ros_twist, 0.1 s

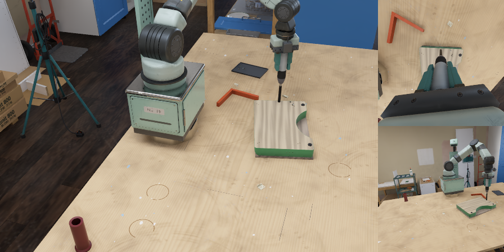R 370 239 966, 0 1 -100, 90 44 1, 32. Camera 557 -1236 1749, -30 76 -58, 94 34 -5

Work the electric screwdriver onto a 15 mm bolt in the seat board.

twist: {linear: {x: -0.002, y: 0.000, z: 0.023}, angular: {x: 0.00, y: 0.00, z: 0.00}}
gripper: {position: 0.000}
